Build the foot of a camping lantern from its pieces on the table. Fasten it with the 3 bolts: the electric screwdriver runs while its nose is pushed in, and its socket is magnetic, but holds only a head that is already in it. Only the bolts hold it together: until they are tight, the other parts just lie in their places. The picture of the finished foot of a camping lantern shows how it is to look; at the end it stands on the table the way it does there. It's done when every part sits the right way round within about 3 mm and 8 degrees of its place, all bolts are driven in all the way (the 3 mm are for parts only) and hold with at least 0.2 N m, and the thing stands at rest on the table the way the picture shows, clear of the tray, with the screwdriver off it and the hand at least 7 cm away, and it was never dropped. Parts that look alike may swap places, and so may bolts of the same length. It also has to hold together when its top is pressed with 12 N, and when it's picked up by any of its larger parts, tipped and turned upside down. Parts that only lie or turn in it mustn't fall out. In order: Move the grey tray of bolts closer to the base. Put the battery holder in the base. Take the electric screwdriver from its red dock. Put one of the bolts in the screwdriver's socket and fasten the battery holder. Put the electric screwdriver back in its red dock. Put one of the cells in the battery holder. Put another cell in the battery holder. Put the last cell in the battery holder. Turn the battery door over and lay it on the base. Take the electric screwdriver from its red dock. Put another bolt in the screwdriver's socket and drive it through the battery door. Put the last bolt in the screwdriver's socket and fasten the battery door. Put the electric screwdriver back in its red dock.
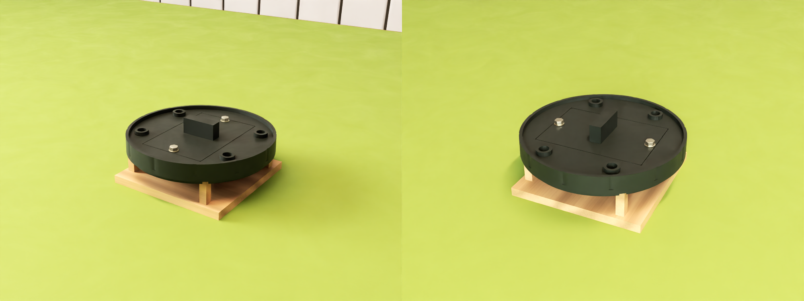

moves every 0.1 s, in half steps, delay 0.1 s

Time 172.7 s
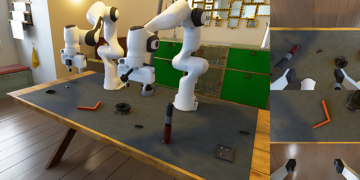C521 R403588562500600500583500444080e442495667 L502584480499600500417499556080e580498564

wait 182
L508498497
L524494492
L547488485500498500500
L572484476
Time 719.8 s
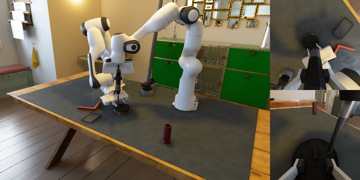C521 R478647565556533424419500441044e428518630 L475597557499600500401499490032e580495581

L501512494
L501512497
L501508497
L500502500
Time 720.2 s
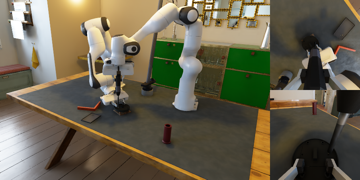C521 R478647565556533424419500441044e428518630 L475600556499600500401499490032e578495581

L500498500
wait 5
L498498501
L499498503
hold
hold
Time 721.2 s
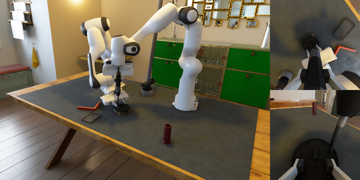C521 R478647565556533424419500441044e428518630 L475600557499600500401499490032e578495581

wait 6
L500500500
L500502500
L500502500
L500502500
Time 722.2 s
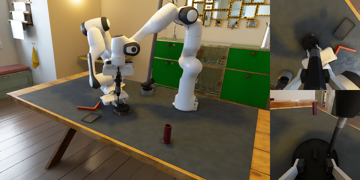C521 R478647565556533424419500441044e428518630 L475601557499600500401499490032e578495581

L499502498
L499502498
L500500500
hold
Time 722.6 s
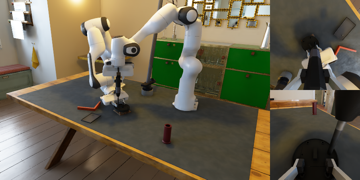C521 R478647565556533424419500441044e428518630 L475602557499600500401499490032e577496581

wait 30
L500500500
L500502500
L500504500
L500504500
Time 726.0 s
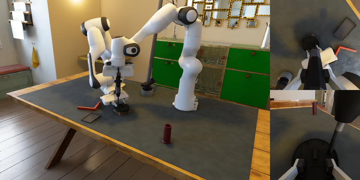C521 R478647565556533424419500441044e428518630 L475602557499600500401499490032e577496581

L500506500
L500508500
L500510500
L500510500
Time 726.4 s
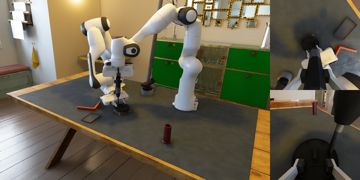C521 R478647565556533424419500441044e428518630 L474603557499600501401499490032e577496581

hold
L502508499
hold
hold
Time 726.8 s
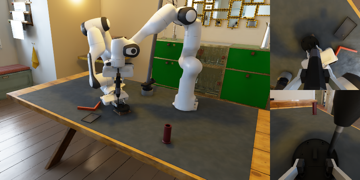C521 R478647565556533424419500441044e428518630 L474603557499600501401499490032e577496581

hold
hold
hold
hold
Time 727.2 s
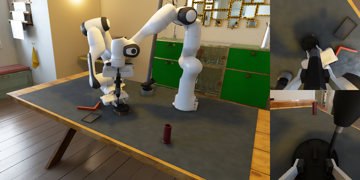C521 R478647565556533424419500441044e428518630 L474603556499600501401499490032e577496581

hold
hold
hold
L500508500
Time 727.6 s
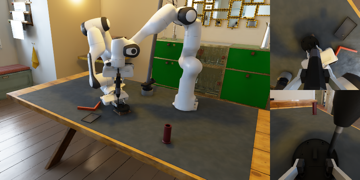C521 R478647565556533424419500441044e428518630 L474603556499600501401499490032e576496581

hold
hold
hold
L500508500
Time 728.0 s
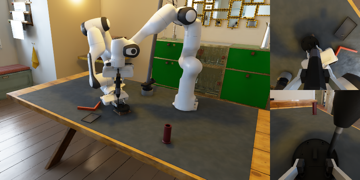C521 R478647565556533424419500441044e428518630 L474603557499600501401500490032e576496581

hold
hold
hold
hold
